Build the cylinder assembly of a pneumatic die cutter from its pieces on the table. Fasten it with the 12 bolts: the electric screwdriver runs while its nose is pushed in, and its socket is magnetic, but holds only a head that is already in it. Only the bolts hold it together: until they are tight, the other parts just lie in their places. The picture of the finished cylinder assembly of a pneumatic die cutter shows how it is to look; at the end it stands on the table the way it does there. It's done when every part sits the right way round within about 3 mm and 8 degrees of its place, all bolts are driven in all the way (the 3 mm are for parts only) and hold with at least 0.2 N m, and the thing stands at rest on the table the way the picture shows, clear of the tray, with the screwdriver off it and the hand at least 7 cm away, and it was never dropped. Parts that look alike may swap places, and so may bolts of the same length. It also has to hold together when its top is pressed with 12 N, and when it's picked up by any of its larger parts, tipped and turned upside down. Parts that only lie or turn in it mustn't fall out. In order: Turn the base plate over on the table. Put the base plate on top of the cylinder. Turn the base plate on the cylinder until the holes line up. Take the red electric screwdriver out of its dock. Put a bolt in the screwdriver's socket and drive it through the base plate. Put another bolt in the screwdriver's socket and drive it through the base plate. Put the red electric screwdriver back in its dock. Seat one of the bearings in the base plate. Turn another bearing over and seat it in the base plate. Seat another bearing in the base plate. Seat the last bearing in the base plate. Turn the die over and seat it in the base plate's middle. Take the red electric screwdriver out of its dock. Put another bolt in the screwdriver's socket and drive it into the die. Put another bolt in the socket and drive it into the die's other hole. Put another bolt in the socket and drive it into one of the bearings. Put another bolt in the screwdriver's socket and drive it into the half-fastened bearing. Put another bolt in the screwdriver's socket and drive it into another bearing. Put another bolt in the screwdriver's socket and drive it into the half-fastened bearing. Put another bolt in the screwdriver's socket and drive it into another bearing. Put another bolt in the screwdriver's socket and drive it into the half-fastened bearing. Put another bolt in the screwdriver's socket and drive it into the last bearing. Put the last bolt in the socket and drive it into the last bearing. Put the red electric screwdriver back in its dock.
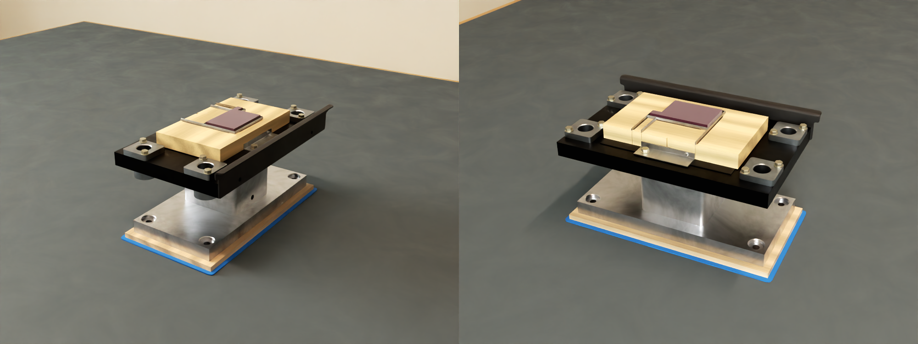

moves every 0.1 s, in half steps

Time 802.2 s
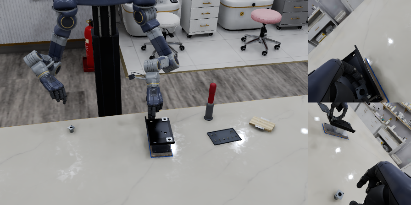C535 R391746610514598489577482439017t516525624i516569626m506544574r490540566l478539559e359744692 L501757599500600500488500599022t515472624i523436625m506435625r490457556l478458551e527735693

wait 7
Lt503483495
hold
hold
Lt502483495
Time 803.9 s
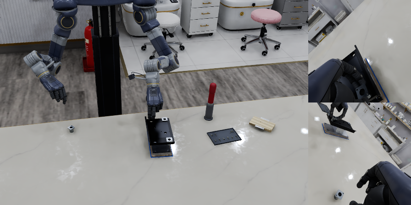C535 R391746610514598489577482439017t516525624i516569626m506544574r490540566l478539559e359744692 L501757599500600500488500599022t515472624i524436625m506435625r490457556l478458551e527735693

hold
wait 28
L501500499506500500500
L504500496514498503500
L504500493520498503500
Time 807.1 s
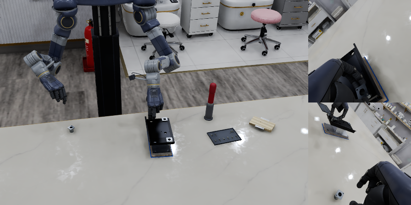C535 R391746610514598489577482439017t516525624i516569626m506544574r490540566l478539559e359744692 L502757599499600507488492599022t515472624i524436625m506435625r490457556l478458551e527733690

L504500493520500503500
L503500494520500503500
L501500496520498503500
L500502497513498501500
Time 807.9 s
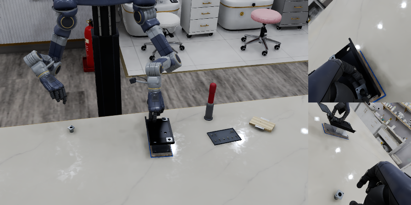C535 R391746610514598489577482439017t516525624i516569626m506544574r490540566l478539559e360744692 L502759597497597523487477597022t515472624i524436625m506435625r490457556l478458551e528728681

L500500500
L500500500496500499500
L501500499494500500500m500508496
L503498503490500499500
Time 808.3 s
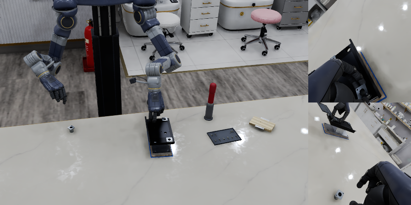C535 R391746610514598489577482439017t516525624i516569626m506544574r490540566l478539559e360744692 L502759597497598519487481597021t515472624i523436625m506436625r490457556l478458551e528728682

L500498506486500497500m500508497
L499498507482500499500
L500496508482500499500
L500498508483500497500e500516531
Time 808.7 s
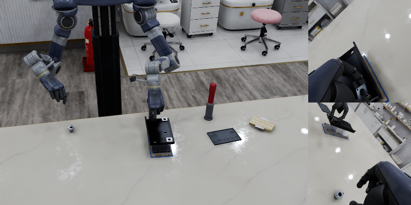C535 R391746610514598489577482439017t516525624i516569626m506544574r490540566l478539559e359744692 L502759598499600507487493599022t515472624i524436625m507435625r490457556l478458551e527733688

L499498507487500499500
L497500506
L499502504497500500500
hold
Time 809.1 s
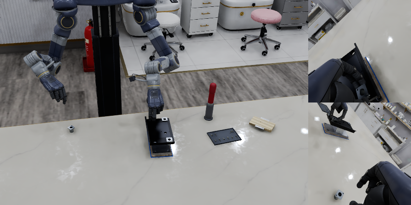C535 R391746610514598489577482439017t516525624i516569626m506544574r490540566l478539559e359744692 L502759598499600502487498599022t515472624i524436625m507435625r490457556l478458551e527735692

hold
hold
hold
hold
hold
hold
hold
hold
hold
hold
hold
hold
hold
hold
hold
hold
hold
hold
hold
hold
hold
hold
hold
hold
hold
hold
Lt502483495
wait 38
Lt503483495m499508497
hold
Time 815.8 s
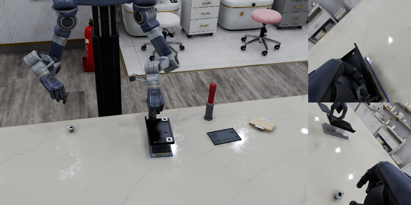C535 R391746610514598489577482439017t516525624i516569626m506544574r490540566l478539559e359744692 L502759598499600502487498599022t515472624i524436625m507435625r490457556l478458551e527735692

hold
Lt502483495
hold
Lt501482495
hold
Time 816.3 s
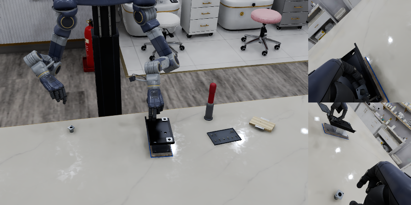C535 R391746610514598489577482439017t516525624i516569626m506544574r490540566l478539559e359744692 L502759598499600502487498599022t516472624i524436625m506436625r490457556l478458551e527735692

hold
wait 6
Lm500507497
Lt501483495
hold
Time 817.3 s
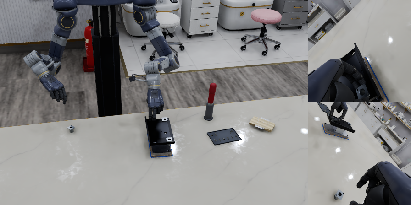C535 R391746610514598489577482439017t516525624i516569626m506544574r490540566l478539559e359744692 L502759598499600502487498599022t515472624i524436625m507435625r490457556l478458551e527735692

hold
hold
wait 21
Li499508498
hold
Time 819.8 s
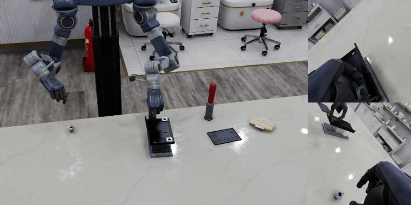C535 R391746610514598489577482439017t516525624i516569626m506544574r490540566l478539559e359744692 L502759598499600502487498599022t515472624i524436625m507435625r490457556l478458551e527735692

hold
hold
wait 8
L499500501501500499500
L497504500
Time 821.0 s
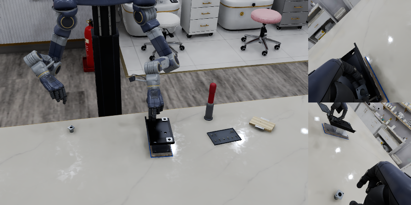C535 R391746610514598489577482439017t516525624i516569626m506544574r490540566l478539559e359744692 L502759598500600503487497599022t515472624i524436626m507435625r490457556l478458551e527735692

L497506500503500497500
L497506500507500499500
L501504496514500500500
L503502492523500503500
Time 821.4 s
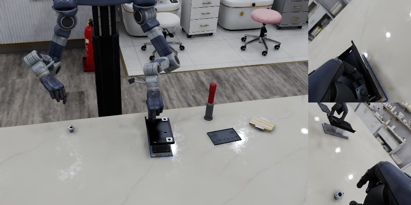C535 R391746610514598489577482439017t516525624i516569626m506544574r490540566l478539559e359744692 L502761598500599511487489599022t515472624i524436625m507436625r490457556l478458551e527733688

hold
L500498503494500500500m499506498
L499498510477500497500
L499500513469500494500t502481494
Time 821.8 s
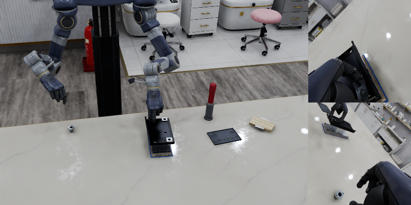C535 R391746610514598489577482439017t516525624i516569626m506544574r490540566l478539559e359744692 L502761598501600505487496599022t515473624i524436625m506436625r490457556l478458551e527733689

L497500514469500494500
L496498513472500494500
L497498506487500493500t501483495i499509497
L496500499507500490500m500508497
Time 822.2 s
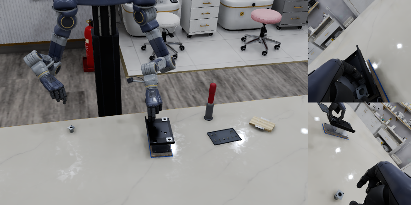C535 R391746610514598489577482439017t516525624i516569626m506544574r490540566l478539559e359744692 L502761599506599491487510599021t514471624i524435626m506434625r490457556l478458551e522740699

L494500494518500490500m500509497
L496500493523500494500t502484496
L501500496516500507500
L507500501504500521500t504483495
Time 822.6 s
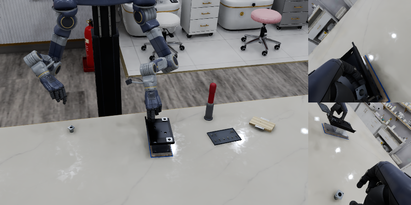C535 R391746610514598489577482439017t516525624i516569626m506544574r490540566l478539559e360744692 L501761598506600503487498599022t513472624i524437625m506435625r490457556l478458551e525735690

L510500504497500525500t504482495i499507498e506504520
L510498504497500523500
L503498503499500507500i499508498
L496498501500498489500
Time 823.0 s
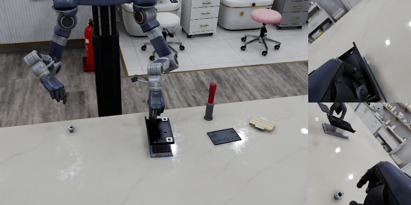C535 R391746610514598489577482439017t516525624i516569626m506544574r490540566l478539559e360744692 L502761598496600502487498599022t515472624i524436625m506435625r490457556l478458551e526736694

L494500500501500484500
L496502501i498509497
L499502501500500497500
hold
